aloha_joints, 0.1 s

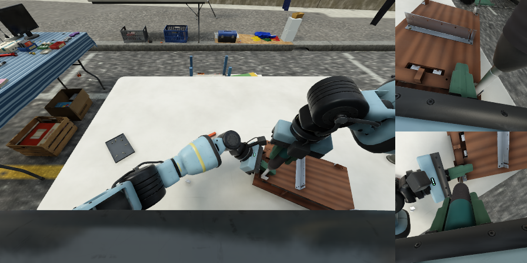R joints 104 60 -82 134 -91 95 -83, 354 -244 236, 1 -1 -100, -41 -91 1, 32. L joints 64 -14 -65 55 94 -58 105, 369 -280 94, -37 -82 -44, -91 41 -1, 0. Torso joints 459. Base. Camera 155 1 609, 62 0 -78, 0 -100 0
[1.123, -0.245, -1.142, 0.958, 1.647, -1.007, 1.831, 0.00, 1.815, 1.051, -1.429, 2.332, -1.582, 1.652, -1.444, 0.29, 0.459, 0.000, 0.000, 0.000]

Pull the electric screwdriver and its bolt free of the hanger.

[1.125, -0.249, -1.156, 0.934, 1.629, -1.007, 1.835, 0.00, 1.817, 1.055, -1.425, 2.327, -1.576, 1.650, -1.451, 0.00, 0.459, 0.000, 0.000, 0.000]
